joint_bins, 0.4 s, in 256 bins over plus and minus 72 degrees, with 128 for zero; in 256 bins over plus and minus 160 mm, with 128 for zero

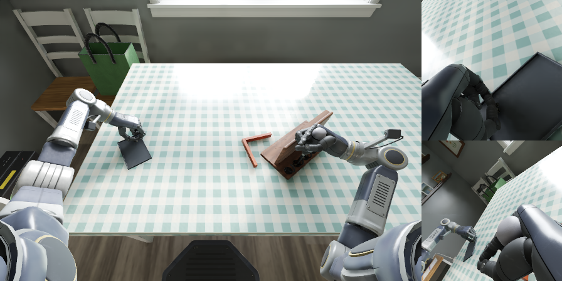R joints 70 25 -34 84 104 -99 11, 418 -252 182, -21 98 -6, 98 21 2, 0, tips 16 22 124, 21 28 115, 6 39 74, -10 38 73, -22 37 72. L joints 40 62 -52 35 83 -92 -84, 554 314 2, -16 -7 -99, -29 96 -2, 0, tips 18 -40 106, 19 -51 108, 7 -44 66, -10 -42 59, -21 -40 54. Torso joints 504. Base. Head 0 53. Camera 108 0 597, 60 0 -80, 0 -100 0

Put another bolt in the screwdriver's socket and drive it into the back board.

128 128 128 128 128 128 128 0 128 128 128 128 128 128 128 128 128 128 128 128 128 128 128 133 126 124 136 130 128 131 0 128 128 128 128 128 128 128 128 128 128 128 128 128 128 128 128 128 128 128 128 128
